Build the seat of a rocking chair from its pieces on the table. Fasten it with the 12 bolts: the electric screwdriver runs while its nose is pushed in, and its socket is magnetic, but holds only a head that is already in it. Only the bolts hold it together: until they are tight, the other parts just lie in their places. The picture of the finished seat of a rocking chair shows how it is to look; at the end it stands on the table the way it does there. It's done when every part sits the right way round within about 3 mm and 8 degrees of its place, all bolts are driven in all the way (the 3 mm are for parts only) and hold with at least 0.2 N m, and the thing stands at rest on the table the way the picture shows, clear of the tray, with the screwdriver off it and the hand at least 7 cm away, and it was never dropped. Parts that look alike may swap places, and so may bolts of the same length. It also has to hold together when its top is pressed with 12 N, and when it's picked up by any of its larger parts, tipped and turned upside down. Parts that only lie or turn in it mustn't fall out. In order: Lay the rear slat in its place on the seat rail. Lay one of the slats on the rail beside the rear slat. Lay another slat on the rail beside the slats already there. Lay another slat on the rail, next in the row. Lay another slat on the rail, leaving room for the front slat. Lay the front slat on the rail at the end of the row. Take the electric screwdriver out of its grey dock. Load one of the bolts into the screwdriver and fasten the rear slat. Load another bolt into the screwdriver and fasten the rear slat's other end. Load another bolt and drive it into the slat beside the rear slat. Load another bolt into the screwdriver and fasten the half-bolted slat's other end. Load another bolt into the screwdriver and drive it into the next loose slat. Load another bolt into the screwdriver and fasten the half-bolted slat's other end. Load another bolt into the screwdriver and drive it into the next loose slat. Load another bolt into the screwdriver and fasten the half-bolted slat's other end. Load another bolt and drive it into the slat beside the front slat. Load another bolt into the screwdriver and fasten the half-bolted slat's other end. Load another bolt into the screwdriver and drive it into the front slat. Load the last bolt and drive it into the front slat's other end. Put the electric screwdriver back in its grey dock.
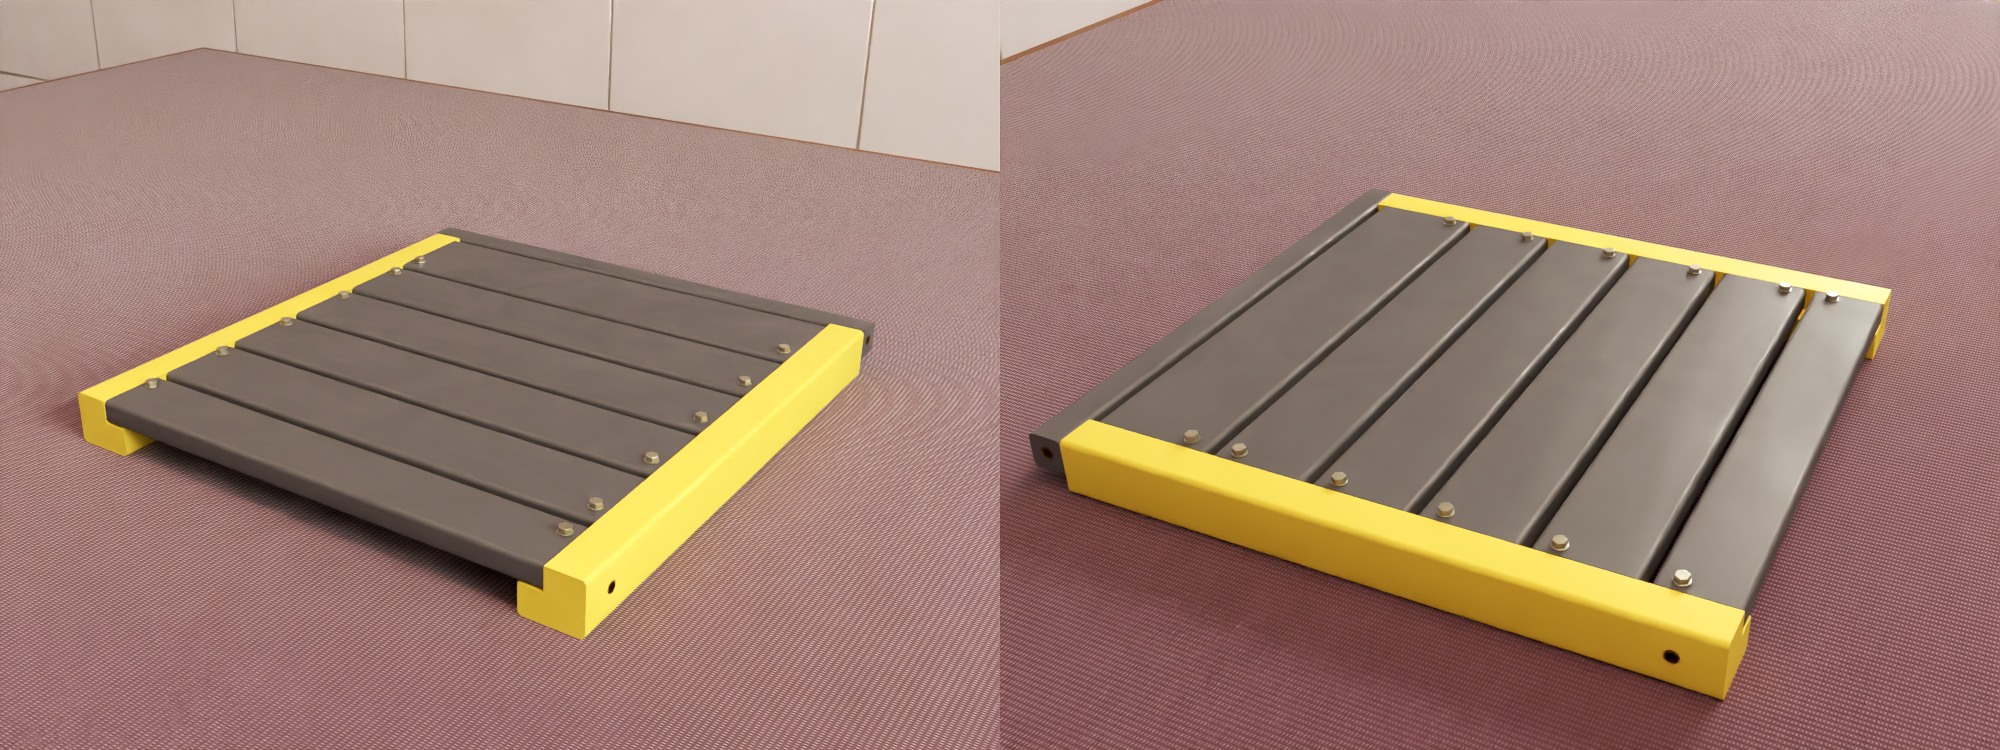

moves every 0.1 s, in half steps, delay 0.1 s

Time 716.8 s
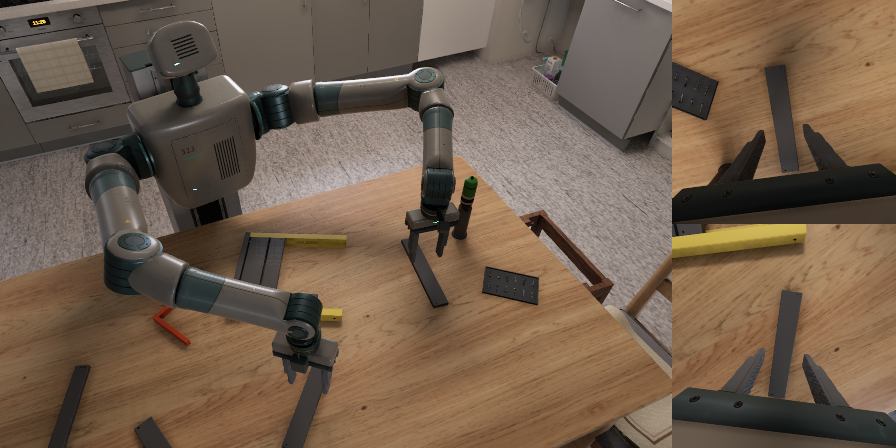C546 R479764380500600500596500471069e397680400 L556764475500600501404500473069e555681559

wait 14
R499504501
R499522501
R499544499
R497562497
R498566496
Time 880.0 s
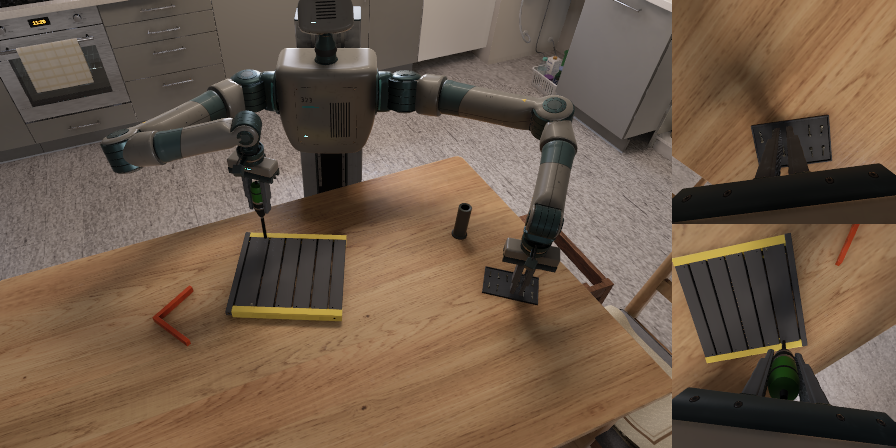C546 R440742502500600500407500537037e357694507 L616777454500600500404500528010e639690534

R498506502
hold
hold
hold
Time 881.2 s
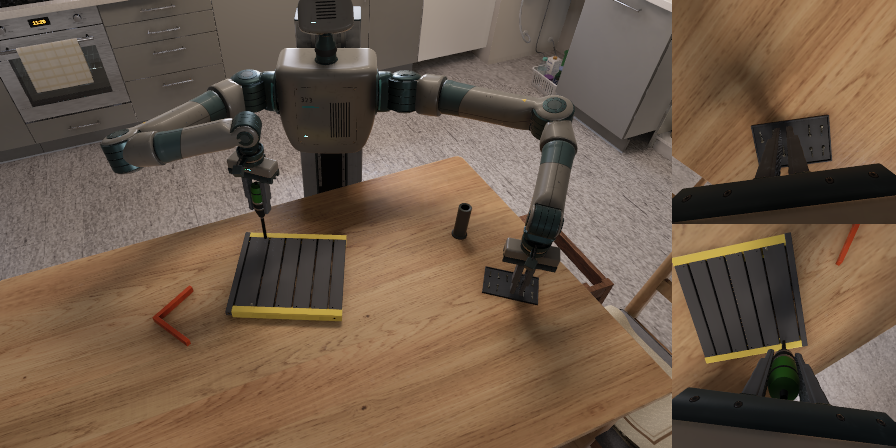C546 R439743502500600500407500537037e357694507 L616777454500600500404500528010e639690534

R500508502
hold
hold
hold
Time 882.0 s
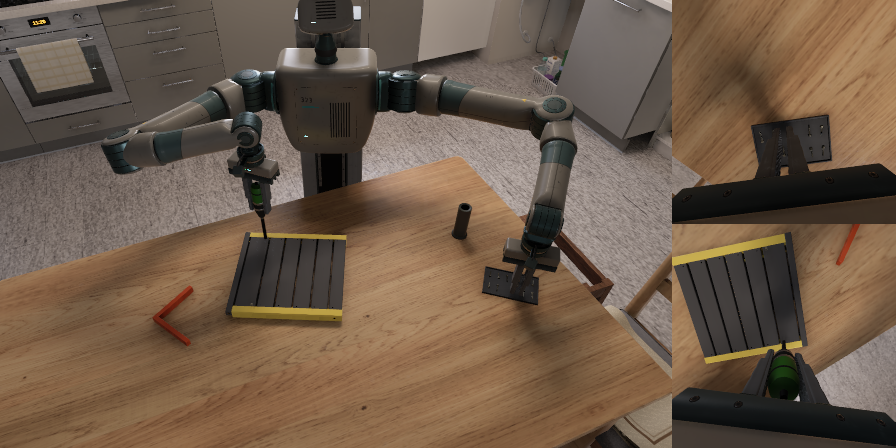C546 R440743502500600500407500537037e357694507 L617777454500600500404500528010e639690534

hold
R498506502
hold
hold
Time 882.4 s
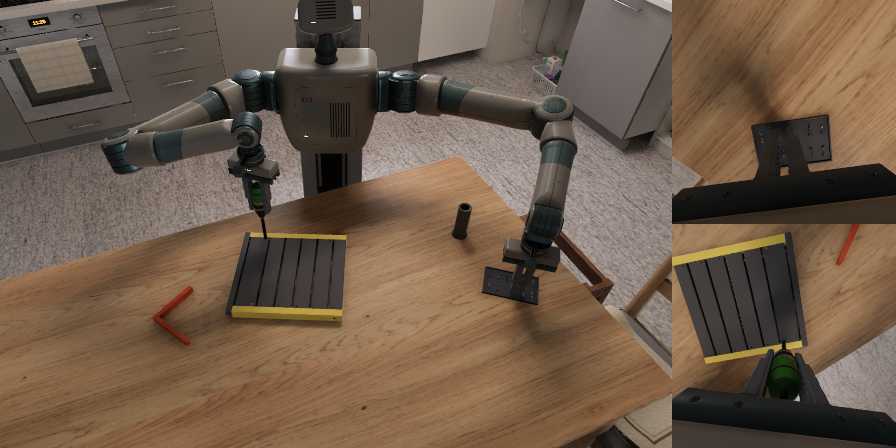C546 R439743502500600500407500537037e357695507 L617777454500600500404500528010e639690534

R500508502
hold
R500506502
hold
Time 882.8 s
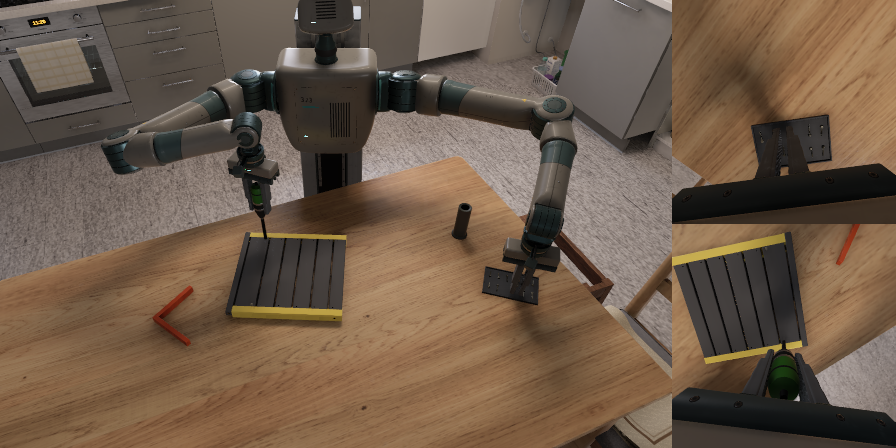C546 R440743502500600500407500537037e357695507 L617777454500600500404500528010e639690534

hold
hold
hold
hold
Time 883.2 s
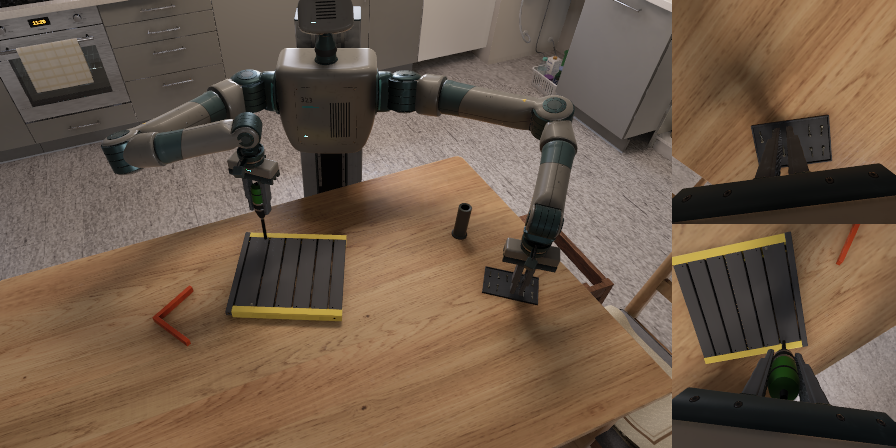C546 R440744502500600500407500537037e357695507 L616777454500600500404500528010e639690534

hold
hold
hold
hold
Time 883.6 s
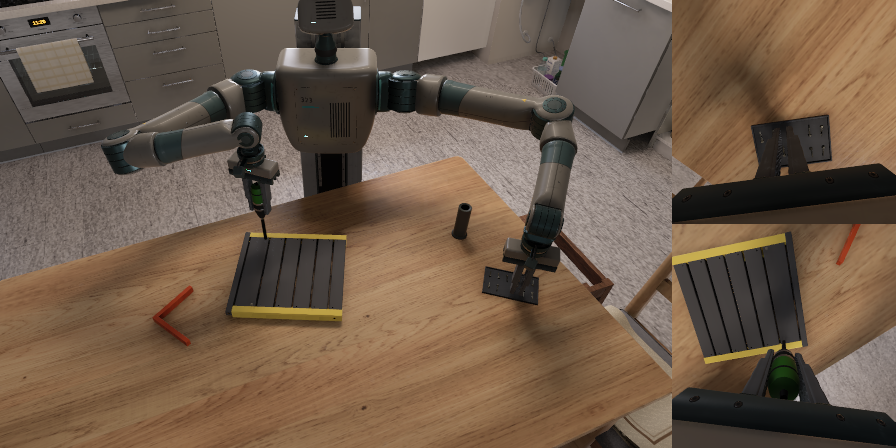C546 R440744502500600500407500536037e357695507 L616777454500600500404500528010e639690534

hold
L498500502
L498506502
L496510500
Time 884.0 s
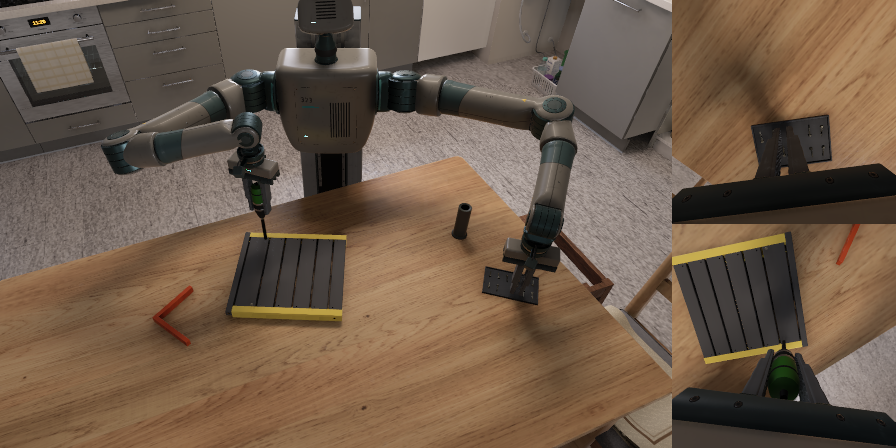C546 R440744502500600500407500537037e357695507 L616777454500600500404500528010e639690534

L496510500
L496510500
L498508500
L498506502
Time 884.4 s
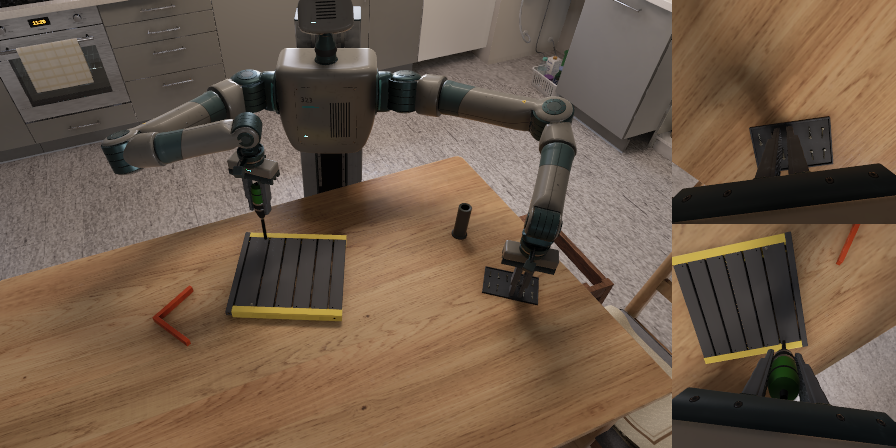C546 R440744502500600500407500537037e357695507 L616779454500600500404499528010e639691534

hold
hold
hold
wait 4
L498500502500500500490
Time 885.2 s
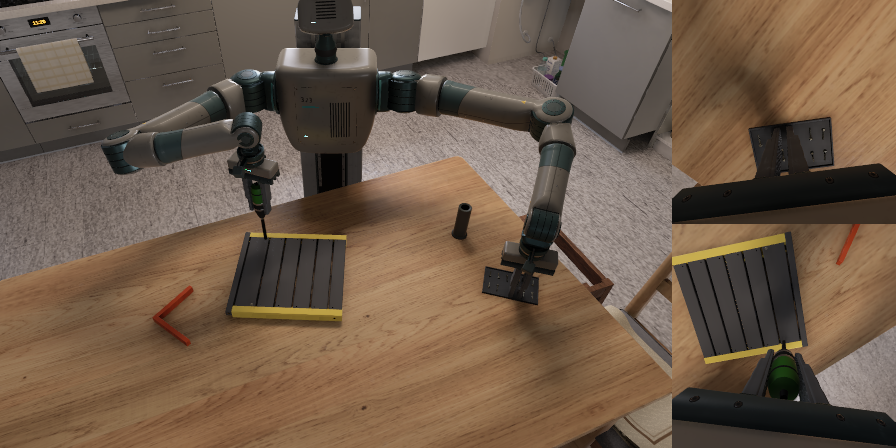C546 R439744502500600500407500537037e357695507 L616780454500600500404500528010e639691534

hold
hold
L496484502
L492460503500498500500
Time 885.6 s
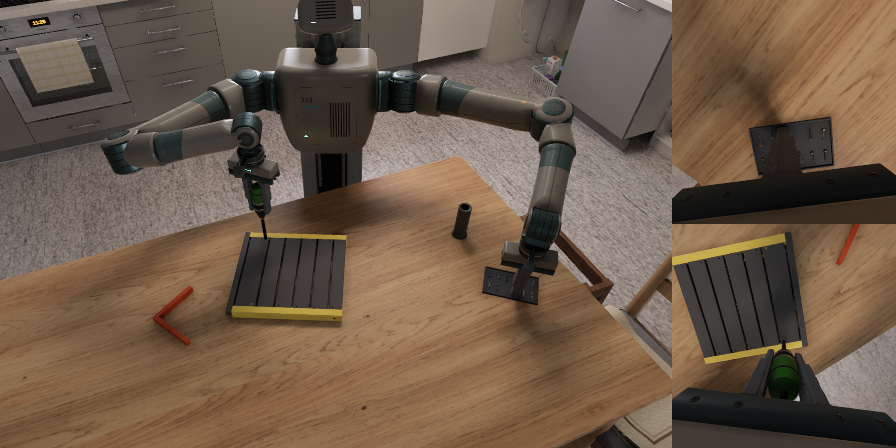C546 R439744502500600500407500537037e357695507 L616780454500600500404500528000e639691534

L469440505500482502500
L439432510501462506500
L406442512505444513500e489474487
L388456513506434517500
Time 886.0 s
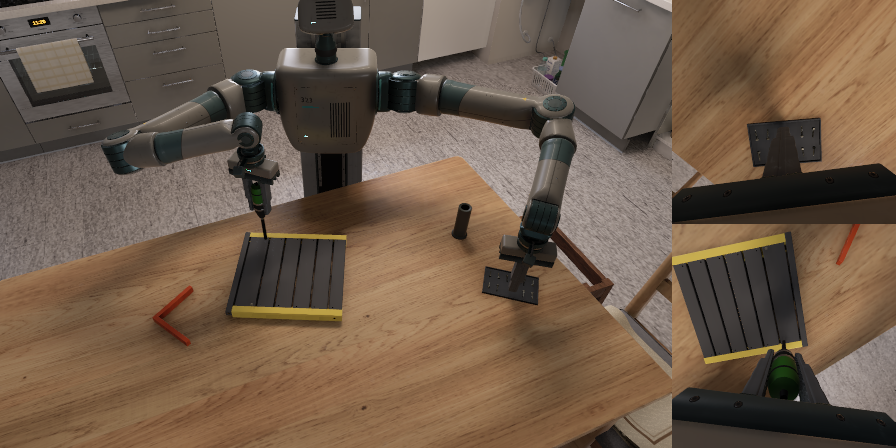C546 R440744502500600500407500537037e357695507 L610771455498600500401498515000e638688534

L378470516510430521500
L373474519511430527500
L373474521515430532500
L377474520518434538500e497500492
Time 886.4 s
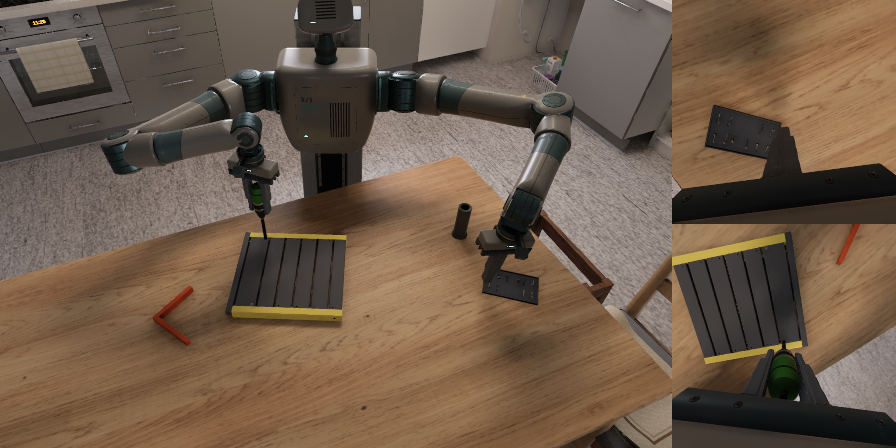C546 R439744502500600500407500537037e357695507 L589765457484599502405485473000e637686532

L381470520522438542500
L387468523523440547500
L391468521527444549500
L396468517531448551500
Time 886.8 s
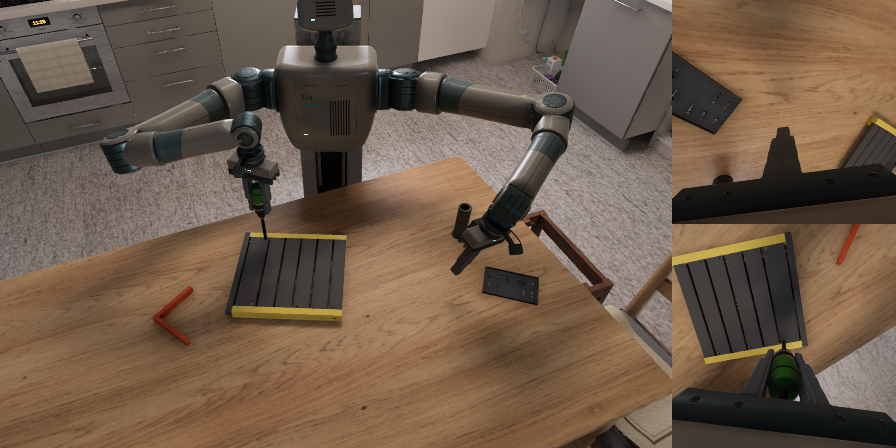C546 R439744502500600500407500537037e357694507 L569761461460592503427470438000e638687532

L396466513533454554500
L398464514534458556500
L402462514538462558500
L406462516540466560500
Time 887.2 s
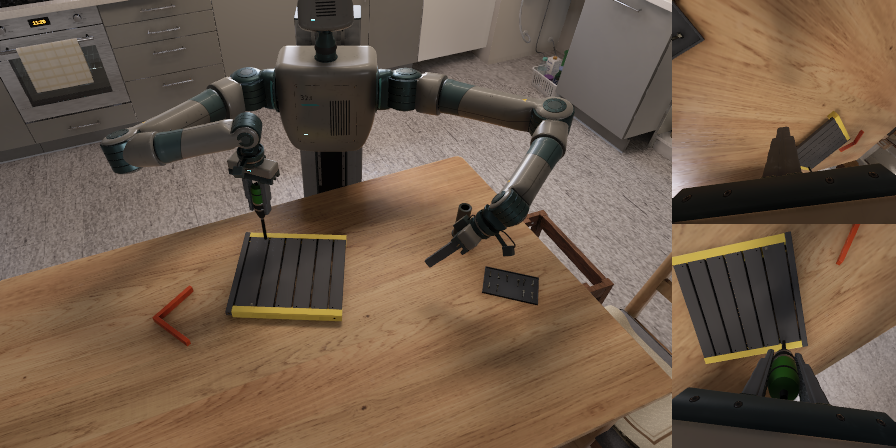C546 R439744502500600500407500537037e357694507 L551755463433574505458467416000e638692533

L410462515542470561500
L412462511542474561500e495548491
L415464509542478563500
L417466508542480563500
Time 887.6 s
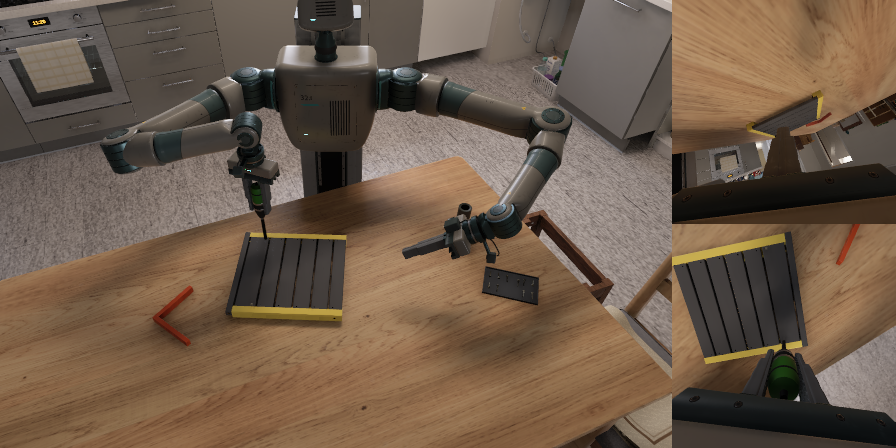C546 R439743502500600500407500537037e357694507 L535749466411544507483480403000e638700532

L433470505537482554500
L451470503528486541500
L472476503517490526500
hold
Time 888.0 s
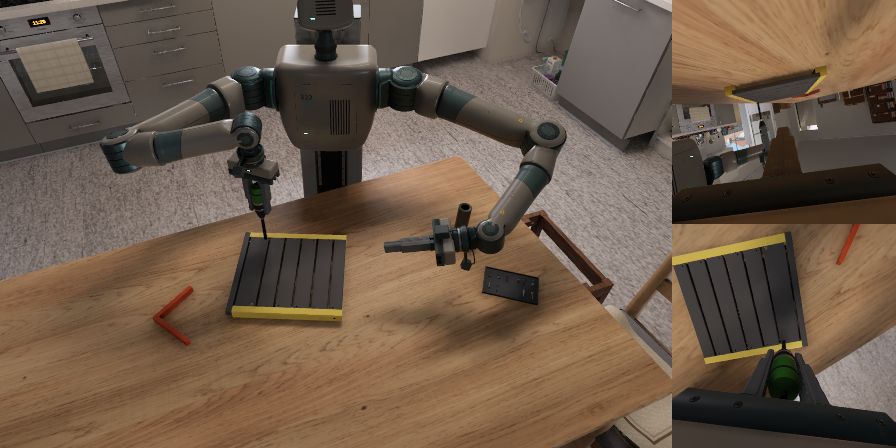C546 R439744502500600500407500537037e357694507 L524743467401515503496498400000e637709531

hold
hold
hold
hold
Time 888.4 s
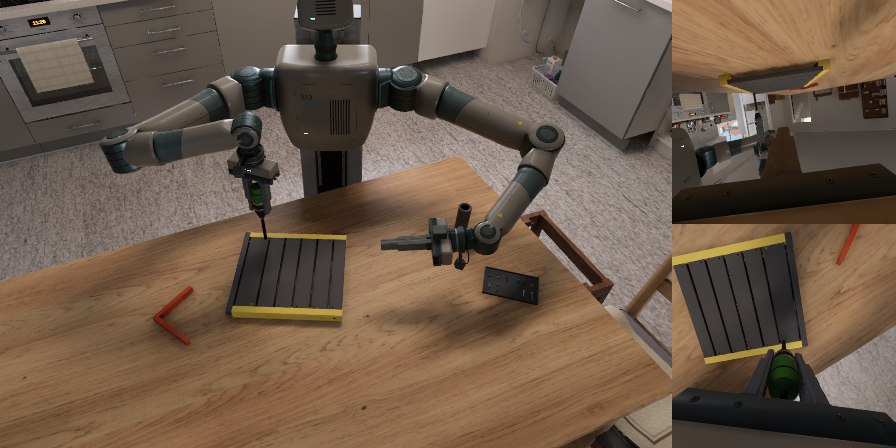C546 R439744502500600500407500537037e357694507 L523743467401511502498500400000e637710532

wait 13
L498498502500500500514
L498498502500500500510
hold
hold
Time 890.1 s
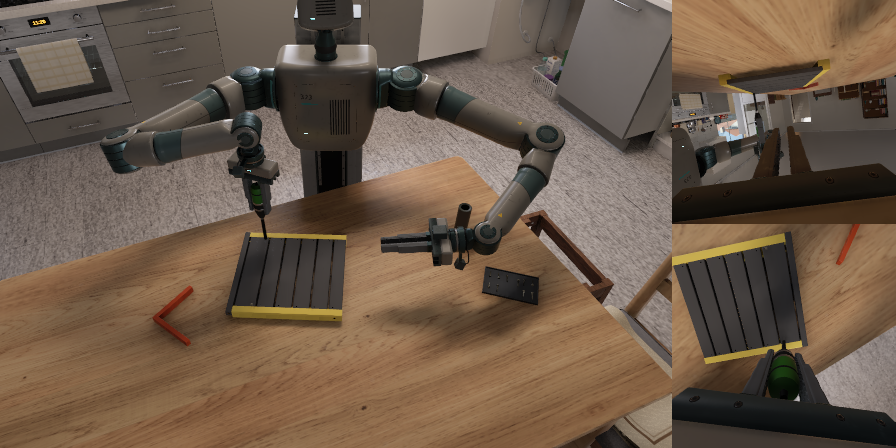C546 R439744502500600500407500537037e357694507 L523743467401511502498500400010e637710532

L500498502
L518500500498502498500
L542502500495502493500
L566510499484506476500
L578518502472512459500
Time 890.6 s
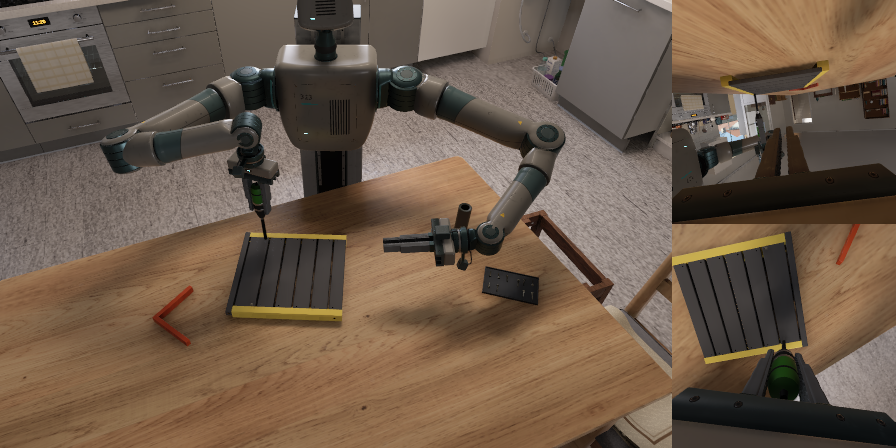C546 R439744502500600500407500537037e357694507 L527743467401514503497498400010e638708534

L580526500463516446500
L578534500460520440500
L576536500460522438500
L579534498460524438500
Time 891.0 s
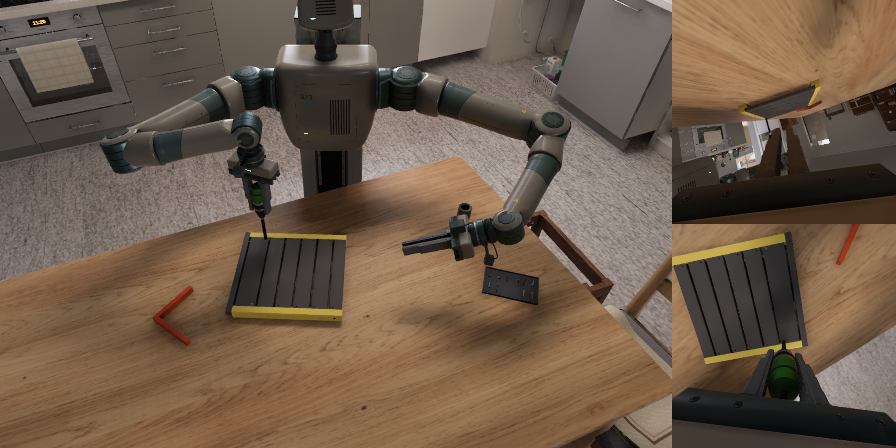C546 R439744502500600500407500537037e357694507 L541748467410544506484480403010e640699536

L579532498460526440500
L581530498462530442500
L584530501464536442500e496462496
L590528501466540442500
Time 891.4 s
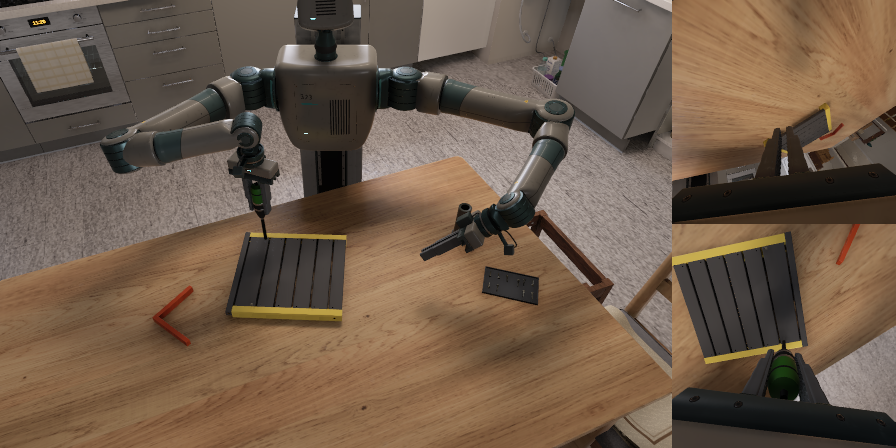C546 R439744502500600500407500537037e357694507 L555754466432573505460468414010e641692538

L595526500469546445500
L599528500471548447500
L602528500475552451500
L604526501477556453500
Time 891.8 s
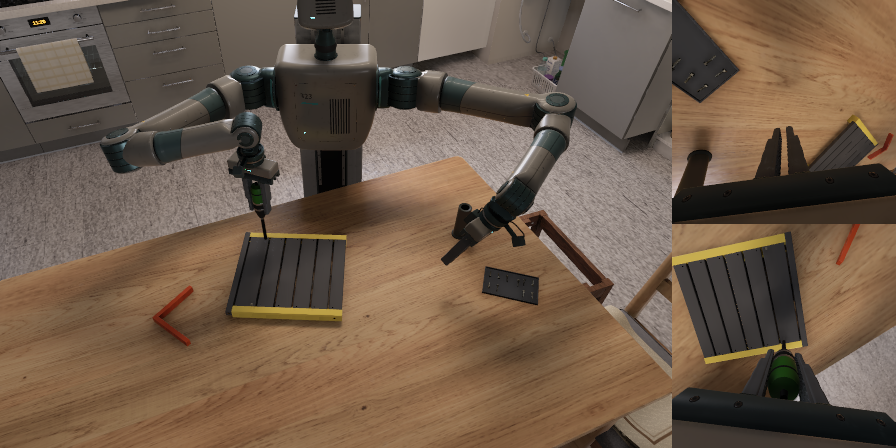C546 R439744502500600500407500537037e357694507 L572759466460592503429471436010e641689538

L608522501480562458500e500490502
L610520501484566462500
L614520502487568467500
L616524502489570471500
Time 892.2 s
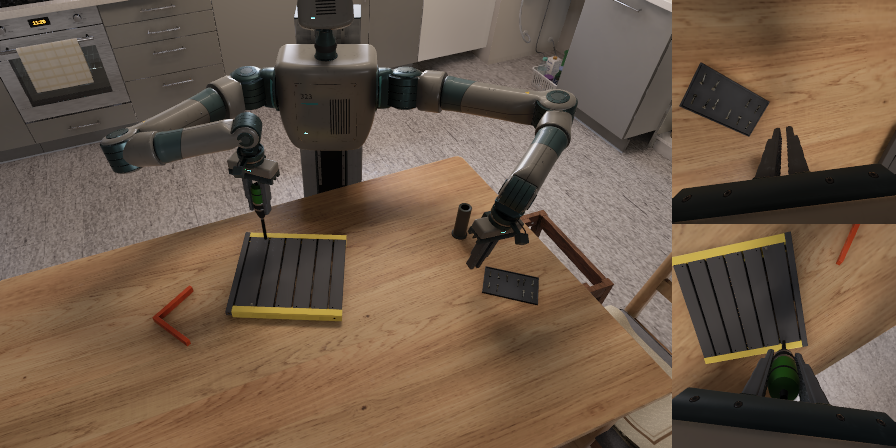C546 R439744502500600500407500537037e357694507 L591763466484599502406486470010e642688540

L612536503492568477500
L604548507494566481500
L574554504497550488500
L542556502499530492500e502512500
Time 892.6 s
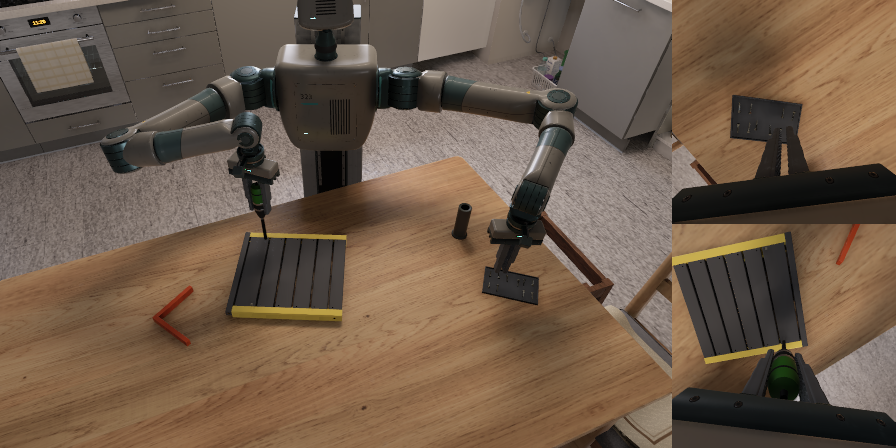C546 R440743502500600500407500537037e357694507 L611770466498600501401498510010e644691544

L514540499
hold
L498506502
L498500502498500500500
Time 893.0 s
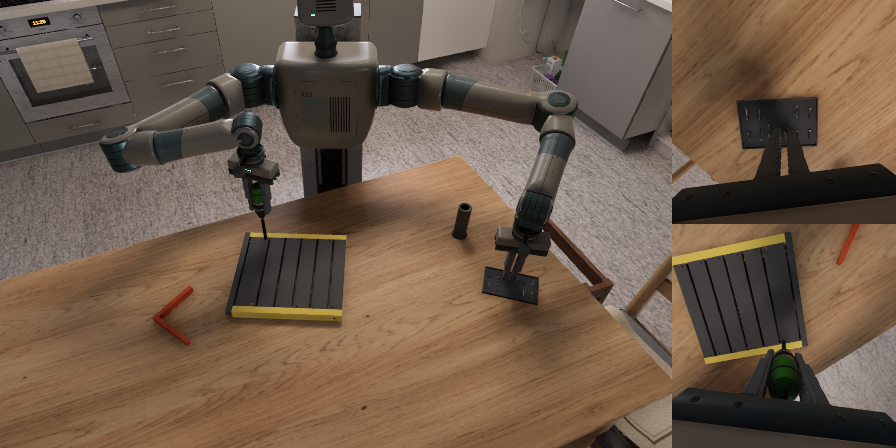C546 R439744502500600500407500537037e357693507 L614777466500600501402500519010e644692543

hold
hold
hold
hold
hold
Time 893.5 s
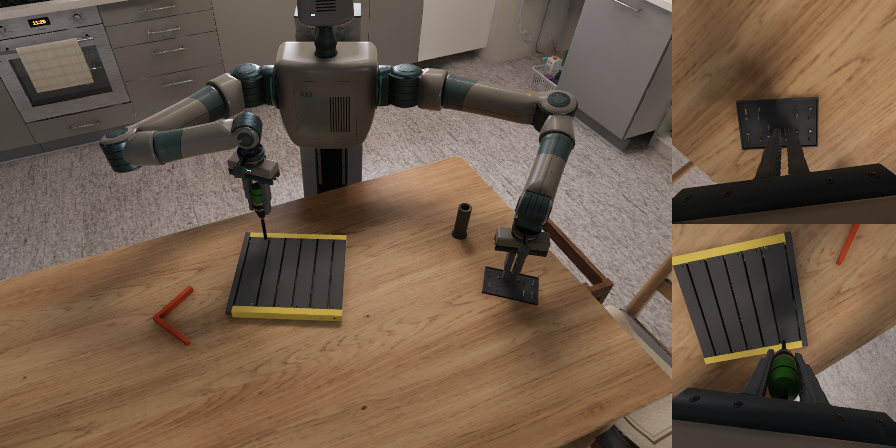C546 R440744502500600500407500537037e357693507 L614777466500600500402500519010e644692544

hold
hold
hold
hold
hold
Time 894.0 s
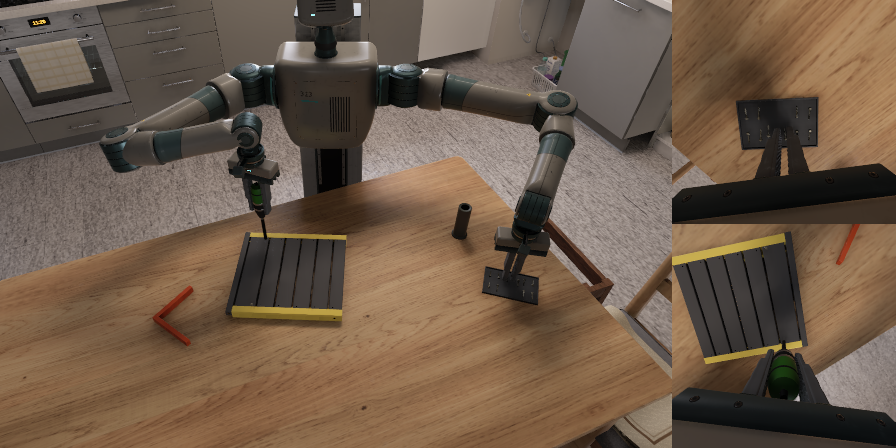C546 R440744502500600500407500537037e357693507 L614777466500600500402500519010e644692544

hold
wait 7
L498502500500498500500
L498504498500496500500
L498506498
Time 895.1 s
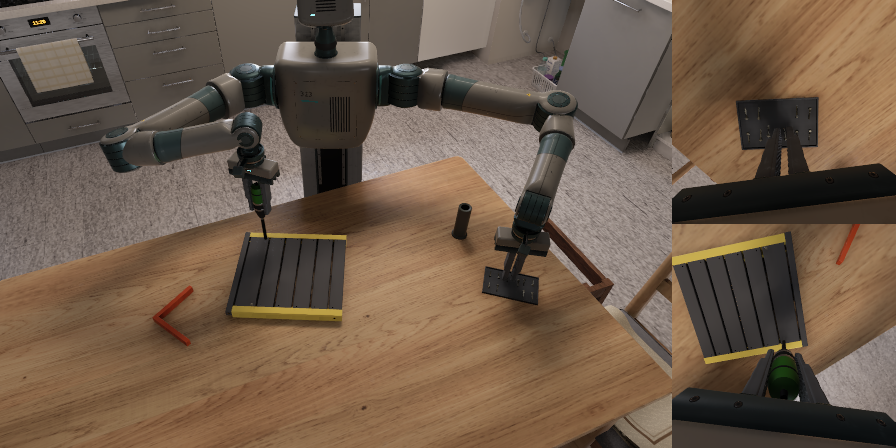C546 R440744502500600500407500537037e357693507 L614778466500600500402500518010e644692543

L498508498
L498508500
L498508502
L498504502
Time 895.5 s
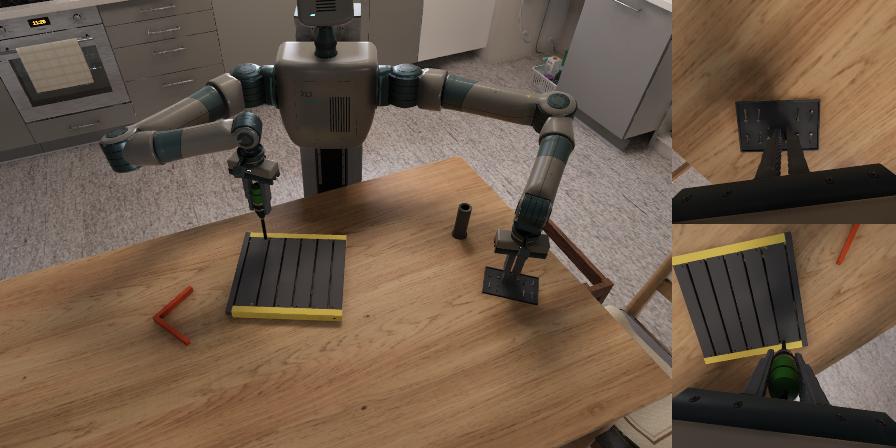C546 R440744502500600500407500537037e357693507 L614779465500600500401500517010e644693543

hold
hold
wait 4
L498500502500500500490
hold
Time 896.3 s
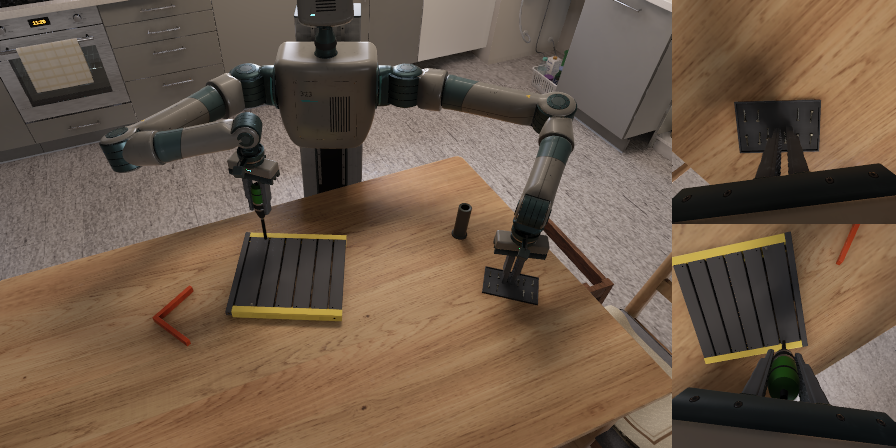C546 R440744502500600500407500537037e357693507 L614780466500600500401500517002e644693543

hold
hold
L498498502
L498480502
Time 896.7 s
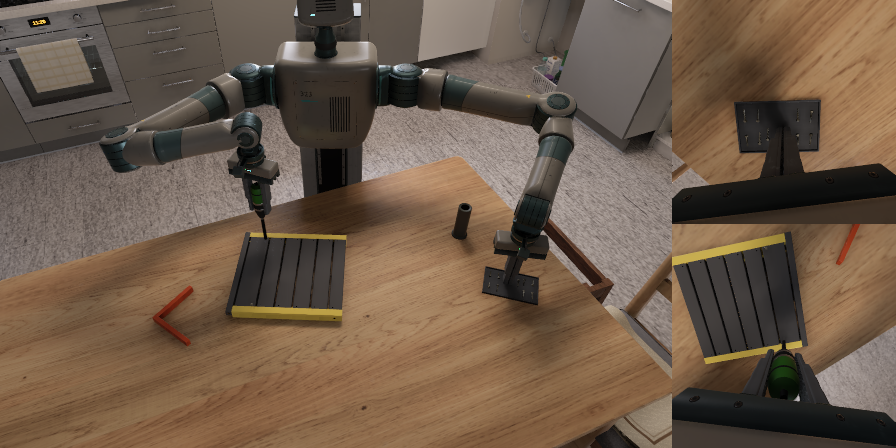C546 R439744502500600500407500537037e357693507 L614780466500600500401500517002e644693543

L496456502500496500500
L472436503502482504500
L437432504501464508500
L405442504505448513500
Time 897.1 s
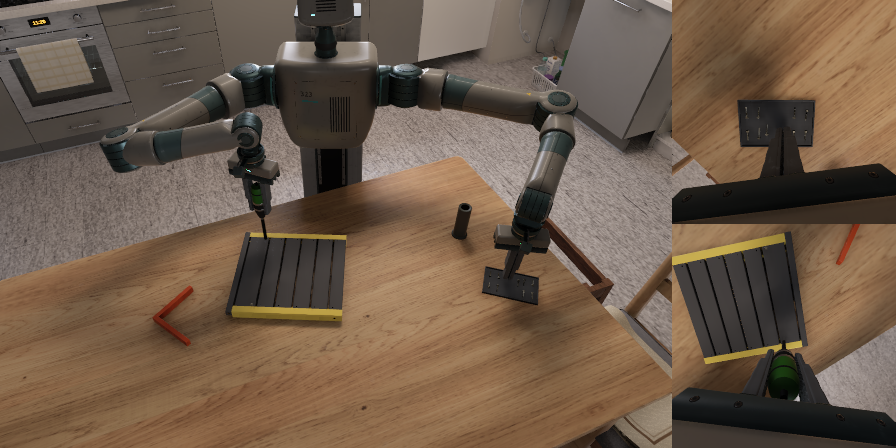C546 R440744502500600500407500537037e357693507 L610771466498600500400498507002e644691543

L383456508506436517500e485484470
L375464507510432523500
L373468503511432527500
L377470499515436534500
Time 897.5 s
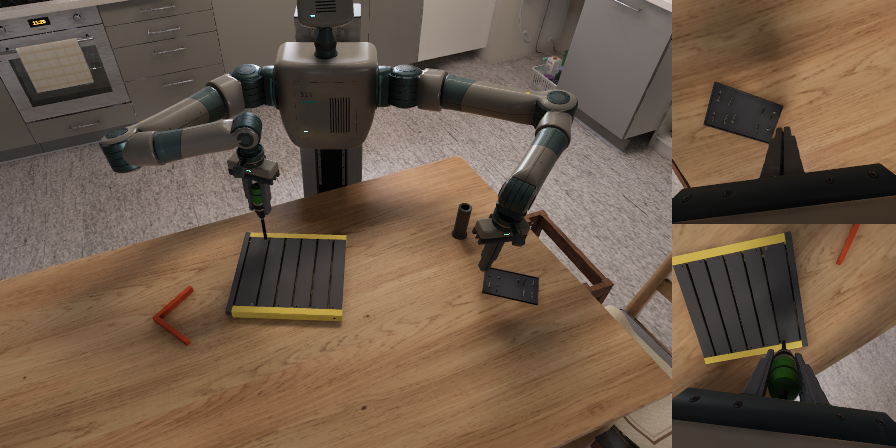C546 R439744502500600500407500537037e357693507 L589765466486599502406487469002e641688538

L382472498518438540500
L385474500520442544500
L389472503523444547500e497508492
L391468505527448549500
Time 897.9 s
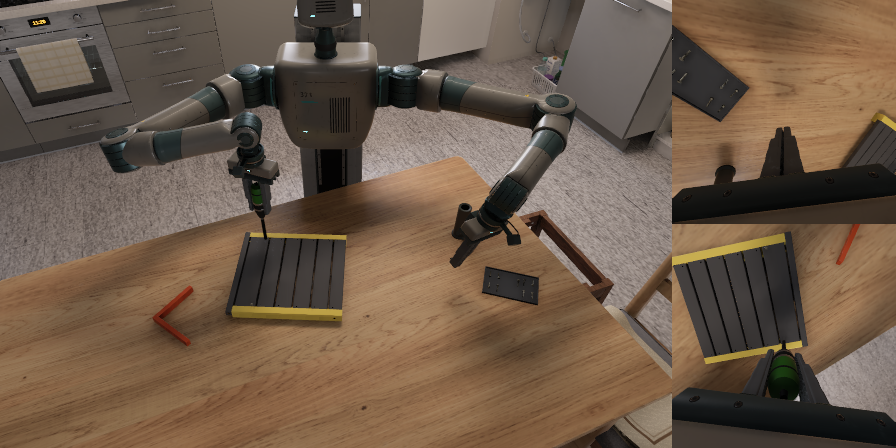C546 R439744502500600500407500537037e357693507 L569760466462592503428473436002e640690536

L393464503529452553500
L397466504531456555500
L401466502532460556500
L407468501536464558500
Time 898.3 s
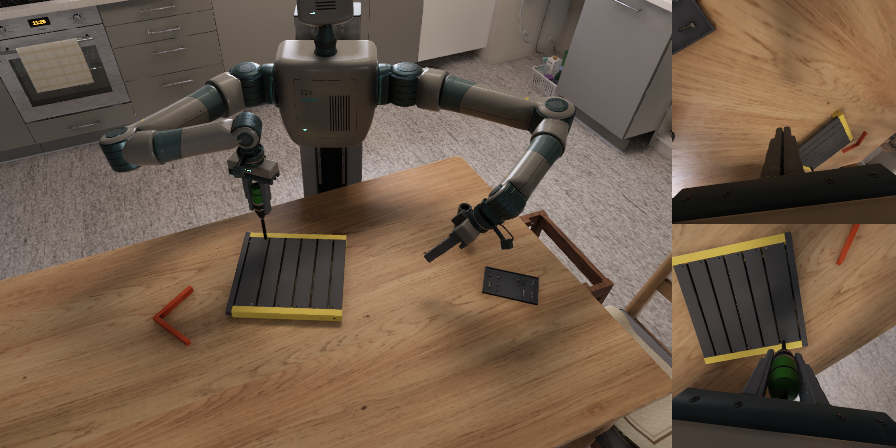C546 R439744502500600500407500537037e357693507 L551755467434575505458469415002e640693535

L409470501538470560500
L415470501538474560500
L419468502538476560500
L423466502540478560500
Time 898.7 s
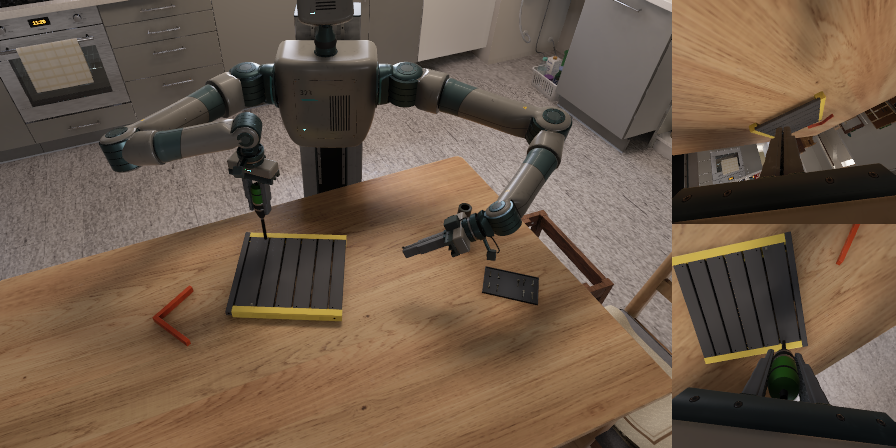C546 R439744502500600500407500537037e357693507 L536749467412547506482480404002e639701534

L428464501538480560500e487560489
L440464500533484552500
L456468499524488539500
L474476501514494524500
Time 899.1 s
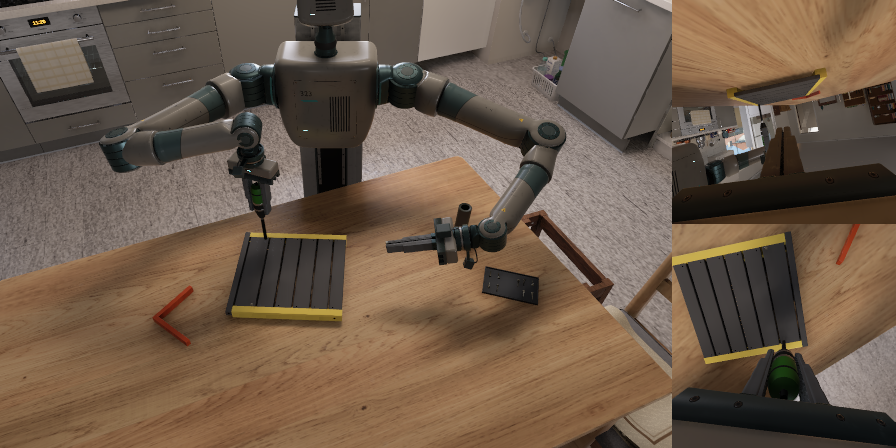C546 R439744502500600500407500537037e357693507 L525744467401516504496497400002e637710533

L488486501507496513500
hold
L498498502
hold
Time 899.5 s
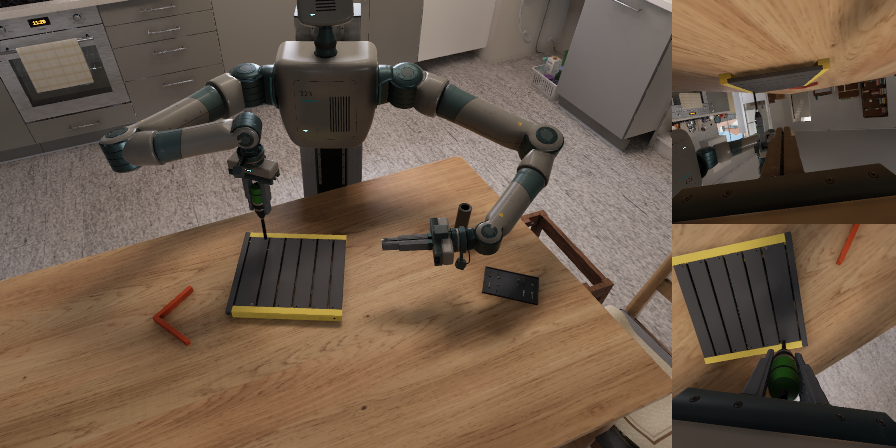C546 R439744502500600500407500537037e357693507 L524742467401510502498500400002e637712533

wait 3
R498498502
R498490502
R500472500 L498498500
R502456498e504464498
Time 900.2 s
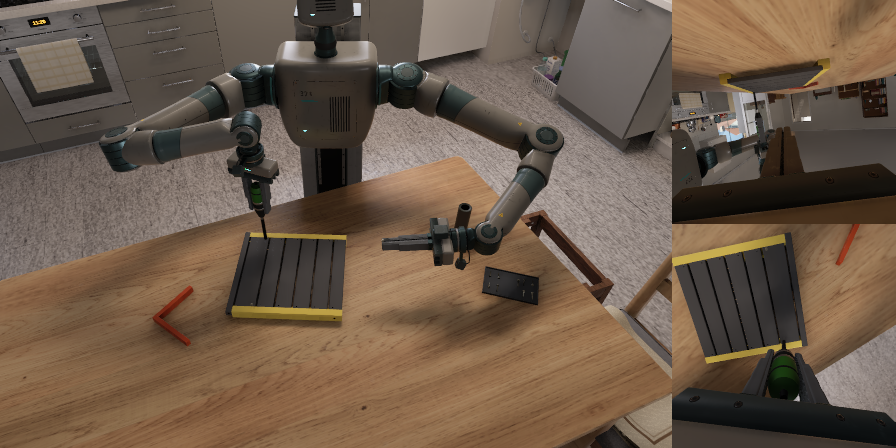C546 R439742502500600501407500537037e357692507 L524742467401511502498500400002e637712533

R523440490e524436486 L498496500
R554436481
R585438471e584438446
R608440463 L500498502
